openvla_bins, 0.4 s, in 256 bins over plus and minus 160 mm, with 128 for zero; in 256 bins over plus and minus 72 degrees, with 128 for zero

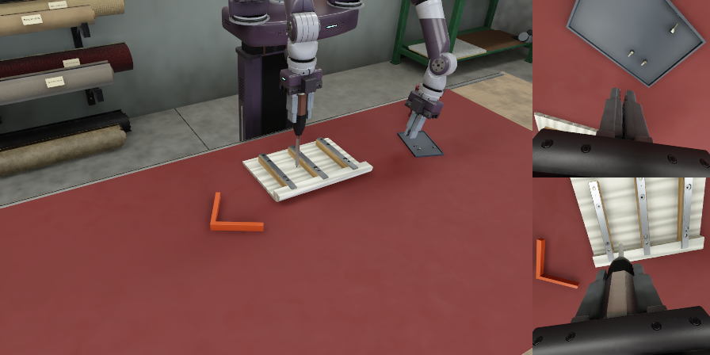R 85 -161 1195, 0 82 58, 88 -27 38, 33. L 448 -138 1441, -26 83 49, 58 54 -61, 7. Base. Camera 1543, 1 -81 -58

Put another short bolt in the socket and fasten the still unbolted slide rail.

128 128 128 128 128 128 0 137 133 129 123 159 143 23 128 128 128
